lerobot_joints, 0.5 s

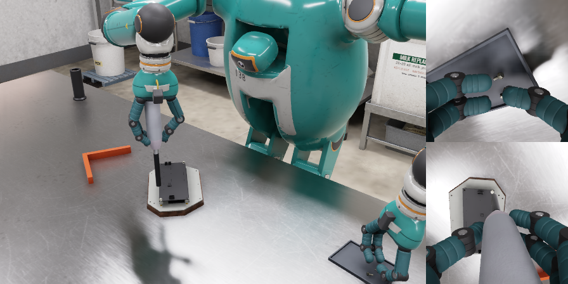R joints 91 26 -55 83 73 -105 106, 500 6 189, 6 -3 -100, 82 -57 6, 18, tips 0 -17 143, 12 20 145, -12 16 145. L joints 43 97 -63 101 -73 47 58, 372 458 17, 8 -23 -97, 64 75 -13, 9, tips 0 14 129, 12 -13 131, -12 -12 131. Torso joints 458. Base. Camera 1029 642 608, -66 -59 -47, -66 75 -1
{"right_j1.pos": 91.0, "right_j2.pos": 25.7, "right_j3.pos": -54.7, "right_j4.pos": 83.4, "right_j5.pos": 73.0, "right_j6.pos": -105.3, "right_j7.pos": 106.2, "right_grip.pos": 14, "right_thumb_x.pos": 0.0, "right_thumb_y.pos": -17.4, "right_thumb_z.pos": 143.1, "right_index_x.pos": 11.5, "right_index_y.pos": 19.6, "right_index_z.pos": 145.4, "right_middle_x.pos": -11.5, "right_middle_y.pos": 16.1, "right_middle_z.pos": 145.0, "left_j1.pos": 43.1, "left_j2.pos": 96.9, "left_j3.pos": -62.5, "left_j4.pos": 101.1, "left_j5.pos": -73.0, "left_j6.pos": 46.5, "left_j7.pos": 57.6, "left_grip.pos": 7, "left_thumb_x.pos": 0.0, "left_thumb_y.pos": 13.6, "left_thumb_z.pos": 129.4, "left_index_x.pos": 11.5, "left_index_y.pos": -12.7, "left_index_z.pos": 130.6, "left_middle_x.pos": -11.5, "left_middle_y.pos": -12.4, "left_middle_z.pos": 131.0, "t1.pos": 457.7, "forward.pos": 0.0, "left.pos": 0.0, "turn_left.pos": 0.0}

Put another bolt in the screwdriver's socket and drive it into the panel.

{"right_j1.pos": 91.0, "right_j2.pos": 25.7, "right_j3.pos": -54.6, "right_j4.pos": 83.5, "right_j5.pos": 73.0, "right_j6.pos": -105.4, "right_j7.pos": 106.3, "right_grip.pos": 3, "right_thumb_x.pos": 0.0, "right_thumb_y.pos": 8.6, "right_thumb_z.pos": 129.2, "right_index_x.pos": 11.5, "right_index_y.pos": -6.6, "right_index_z.pos": 134.4, "right_middle_x.pos": -11.5, "right_middle_y.pos": -2.5, "right_middle_z.pos": 137.1, "left_j1.pos": 42.4, "left_j2.pos": 96.0, "left_j3.pos": -62.9, "left_j4.pos": 100.2, "left_j5.pos": -73.5, "left_j6.pos": 45.7, "left_j7.pos": 56.7, "left_grip.pos": 7, "left_thumb_x.pos": 0.0, "left_thumb_y.pos": 13.3, "left_thumb_z.pos": 129.4, "left_index_x.pos": 11.5, "left_index_y.pos": -12.4, "left_index_z.pos": 130.7, "left_middle_x.pos": -11.5, "left_middle_y.pos": -12.0, "left_middle_z.pos": 131.0, "t1.pos": 457.8, "forward.pos": 0.0, "left.pos": 0.0, "turn_left.pos": 0.0}
